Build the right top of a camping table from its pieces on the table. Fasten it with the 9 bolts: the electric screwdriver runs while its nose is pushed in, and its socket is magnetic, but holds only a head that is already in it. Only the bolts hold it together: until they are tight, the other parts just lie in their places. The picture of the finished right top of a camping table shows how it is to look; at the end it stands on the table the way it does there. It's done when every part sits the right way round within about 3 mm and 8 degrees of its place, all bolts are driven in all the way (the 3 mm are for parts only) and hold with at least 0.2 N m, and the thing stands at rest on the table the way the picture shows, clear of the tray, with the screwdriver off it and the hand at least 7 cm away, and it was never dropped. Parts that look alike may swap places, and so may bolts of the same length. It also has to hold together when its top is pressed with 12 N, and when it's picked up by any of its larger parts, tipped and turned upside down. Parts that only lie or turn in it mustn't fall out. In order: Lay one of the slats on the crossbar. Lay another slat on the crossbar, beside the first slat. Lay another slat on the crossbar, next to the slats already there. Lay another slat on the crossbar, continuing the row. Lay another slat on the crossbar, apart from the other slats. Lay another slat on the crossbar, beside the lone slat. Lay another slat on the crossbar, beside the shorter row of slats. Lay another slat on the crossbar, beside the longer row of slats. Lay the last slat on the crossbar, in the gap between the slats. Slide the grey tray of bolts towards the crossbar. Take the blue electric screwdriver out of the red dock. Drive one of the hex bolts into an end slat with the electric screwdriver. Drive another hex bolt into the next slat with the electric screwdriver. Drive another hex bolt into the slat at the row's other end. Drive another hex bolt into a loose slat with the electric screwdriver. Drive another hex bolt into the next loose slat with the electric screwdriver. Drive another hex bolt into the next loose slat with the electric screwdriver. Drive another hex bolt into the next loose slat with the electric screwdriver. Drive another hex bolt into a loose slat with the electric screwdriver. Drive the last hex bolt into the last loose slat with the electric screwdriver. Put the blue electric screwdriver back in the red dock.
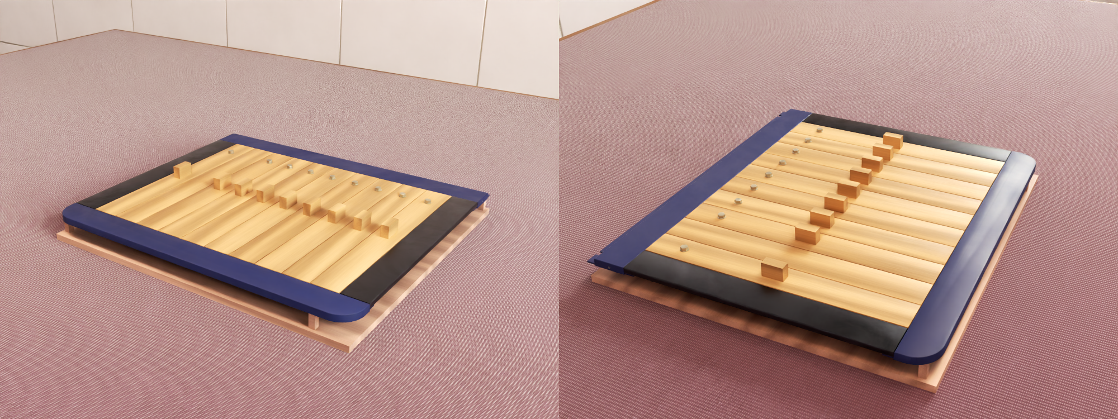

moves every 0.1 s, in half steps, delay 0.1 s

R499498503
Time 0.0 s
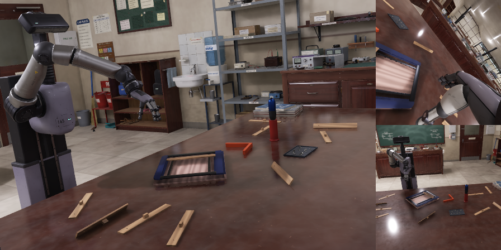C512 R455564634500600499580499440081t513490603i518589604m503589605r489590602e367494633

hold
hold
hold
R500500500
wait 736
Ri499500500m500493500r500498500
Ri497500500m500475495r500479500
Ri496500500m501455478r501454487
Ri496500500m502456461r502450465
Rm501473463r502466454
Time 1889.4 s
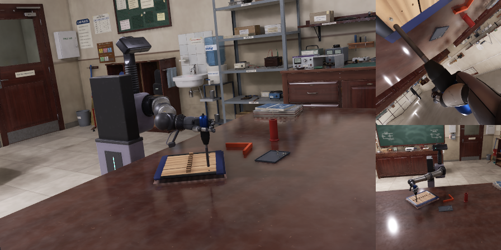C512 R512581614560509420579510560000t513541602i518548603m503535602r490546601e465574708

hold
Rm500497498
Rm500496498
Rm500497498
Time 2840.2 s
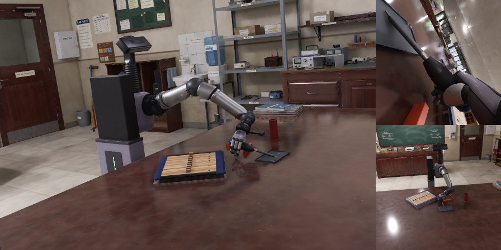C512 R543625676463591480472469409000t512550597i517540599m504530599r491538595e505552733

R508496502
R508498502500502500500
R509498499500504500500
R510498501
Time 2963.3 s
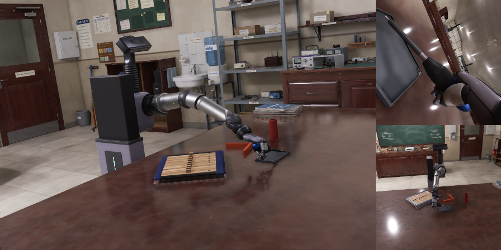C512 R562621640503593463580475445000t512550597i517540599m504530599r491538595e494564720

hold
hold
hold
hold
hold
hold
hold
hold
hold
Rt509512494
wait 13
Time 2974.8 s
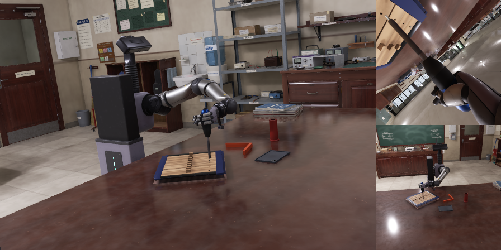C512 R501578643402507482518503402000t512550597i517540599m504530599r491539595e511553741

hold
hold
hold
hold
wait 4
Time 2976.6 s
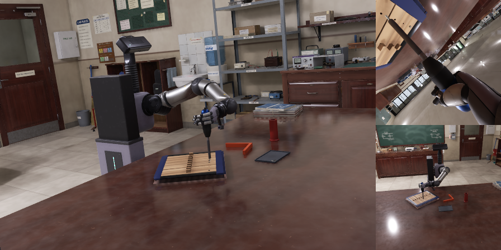C512 R501578643402507482518503402000t512550597i517540599m504530599r491539595e511553741

hold
hold
hold
hold
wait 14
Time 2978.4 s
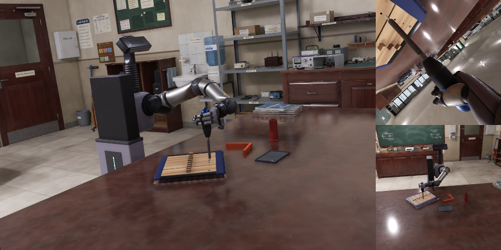C512 R501578643402507482518503402000t512550597i517540599m504530599r491539595e511553741

hold
hold
hold
hold
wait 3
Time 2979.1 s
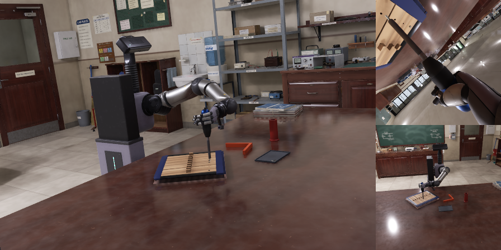C512 R501578643402507482518503402000t512550597i517540599m504530599r491539595e511553741

hold
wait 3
R495500503
R492504502
R492506502
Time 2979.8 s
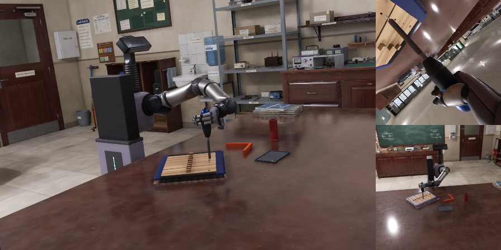C512 R500578643402507482518503402000t512550597i517540599m504530599r491539595e511553741

R491508501
R494506501
R497504502
R498502504
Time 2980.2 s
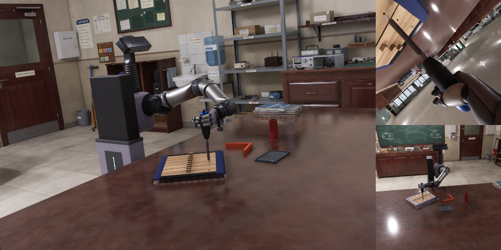C512 R499580643402507482518503402000t512550597i517540599m504530599r491539595e511553741

R499500503
R499500503
hold
R499500503
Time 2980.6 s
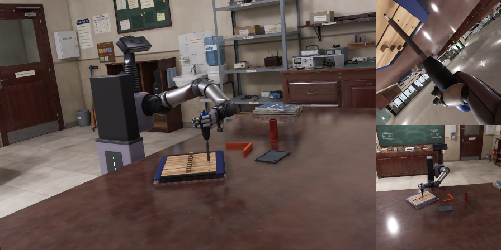C512 R499581643402507482518503402000t512550597i517540599m504530599r491539595e511554740

hold
R499500505
R498500504
hold
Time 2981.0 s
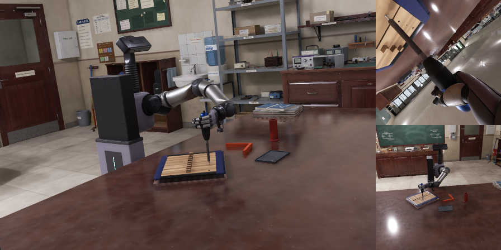C512 R499581643402507482518503402000t512550597i517540599m504530599r491539595e511554740

R499500503
hold
hold
R499498503
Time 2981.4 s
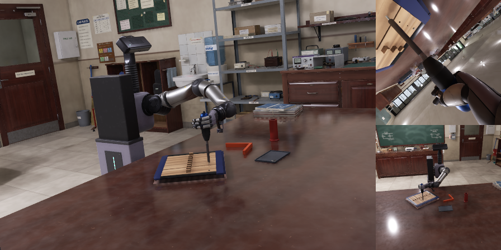C512 R499582643402507482518503402000t512550597i517540599m504530599r491539595e511554740

R498500504
hold
R497500502
R498500501
R499500503
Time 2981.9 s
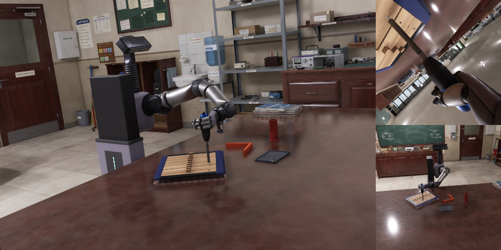C512 R499582643402507482518503402000t512550597i517540599m504530599r491539595e511554740

hold
hold
hold
R499496503
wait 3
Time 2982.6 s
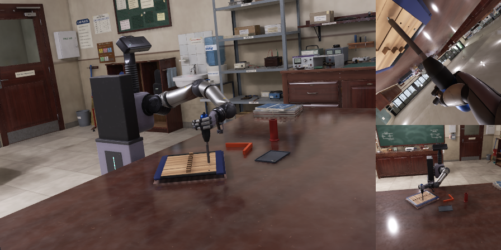C512 R499583642402507482518503402000t512550597i517540599m504530599r491539595e511555740

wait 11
R499500503
R499504503
R499510503
R500510504
R500514504
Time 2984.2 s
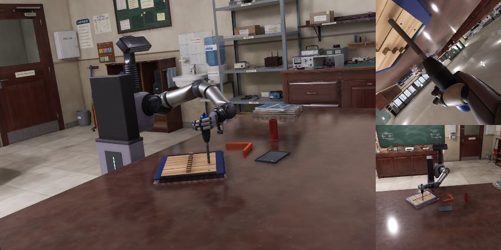C512 R499583642402507482518503402000t512550597i517540599m504530599r491539595e511555740

R499512503
R498508501
hold
hold
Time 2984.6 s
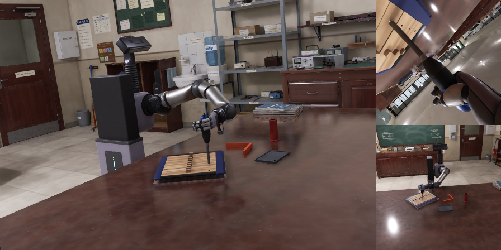C512 R499584643402508482518503402000t512550597i517540599m504530599r491539595e512556740

hold
R499508503
hold
hold
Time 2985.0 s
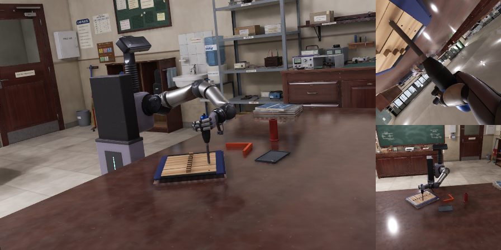C512 R499584643402508482518503402000t512550597i517540599m504530599r491539595e511556740

hold
hold
hold
hold
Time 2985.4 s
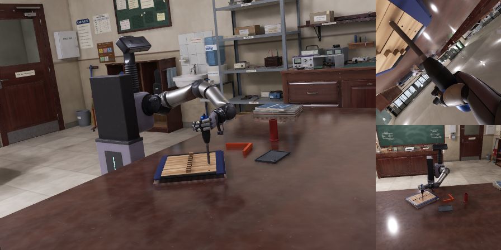C512 R499584643402508482518503402000t512550597i517540599m504530599r491539595e512556740

R498508501
hold
hold
hold
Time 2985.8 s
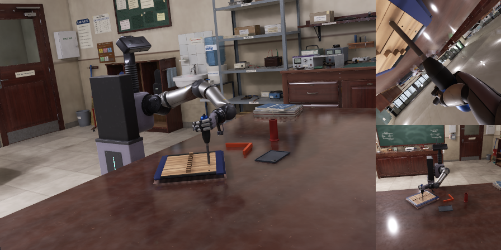C512 R499584643402508482518503402000t512550597i517540599m504530599r491539595e512556740

hold
hold
hold
R499508503
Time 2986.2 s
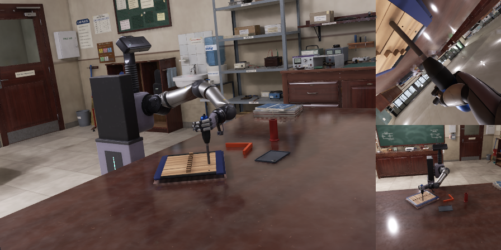C512 R499584642402508482518503402000t512550597i517540599m504530599r491539595e512556740

hold
hold
hold
hold
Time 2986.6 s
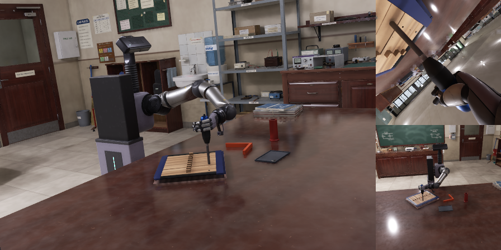C512 R499585643402508482518503402000t512550597i517540599m504530599r491539595e512556740

R498508501
hold
hold
hold
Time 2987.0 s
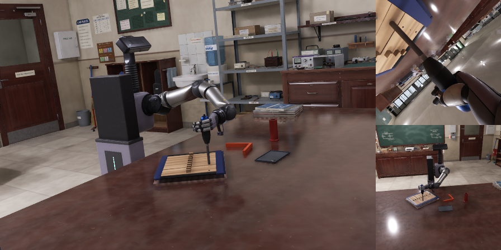C512 R499585643402508482518503402000t512550597i517540599m504530599r491539595e512556739

hold
hold
R499508503
hold
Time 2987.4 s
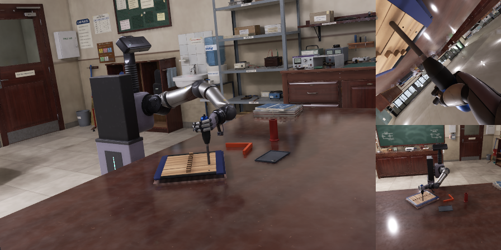C512 R499585642402508482518503402000t512550597i517540599m504530599r491539595e512556739

Rm500498500
hold
Rm500498499
R498508501i500497500
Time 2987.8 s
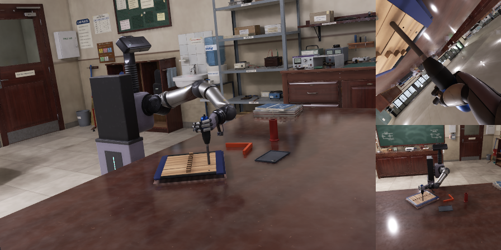C512 R499585643402508482518503402000t512550597i517540599m504530600r491539595e512556740

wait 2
Ri499498500
Ri499499501
hold
Ri499498500
hold
Ri499497500e479482480
hold
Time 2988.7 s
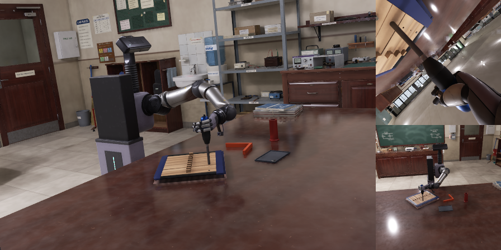C512 R499585643402508482518503402000t512550597i518540599m504530599r491539595e512556739

hold
hold
hold
hold
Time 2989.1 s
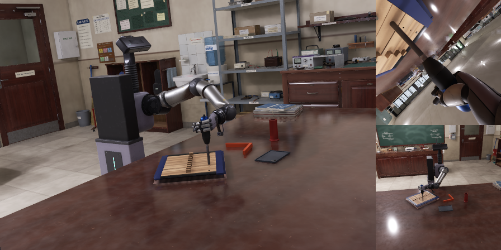C512 R499585643402508482518503402000t512550597i517540599m504530599r491539595e509553737

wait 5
R499506503
R499500503
R501494502
R501488502
R499482503m500497498
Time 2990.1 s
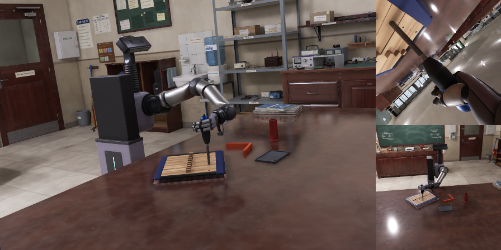C512 R499585643402508482518503402000t512550597i517540599m504530599r491539595e509553737

R498476501
R497470502
R498474504
hold
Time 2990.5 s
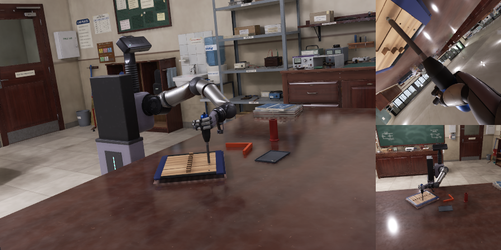C512 R499582642402507482518503402000t512550597i517540599m504530599r491539595e508551738

hold
Rm500498499
hold
hold
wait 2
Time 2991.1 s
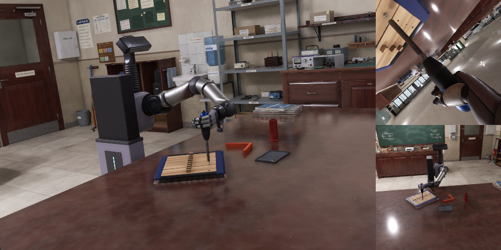C512 R499581642402507482518503402000t512550597i517540599m504530599r491539595e508551738

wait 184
R504494502500496500500
R514490496502490503500
R529482486503480510500
R543476475505470516500
R555470468507460519500
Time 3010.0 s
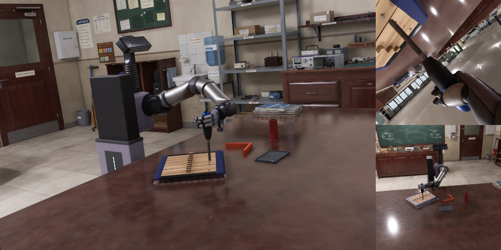C512 R502579641403504476524505403000t512550597i517540599m504530599r491539595e508551738

R561466465508456521500
R564464463509454523500
R563464466509454523500
R564466467509454523500
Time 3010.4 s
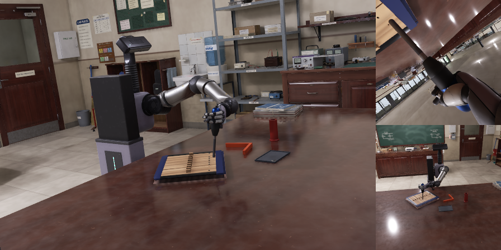C512 R512575634411494454545513412000t512550597i517540599m504530599r491539595e509550739

R565468472510454525500
R565470476508454526500
R564474479507456528500
R567476484507456528500
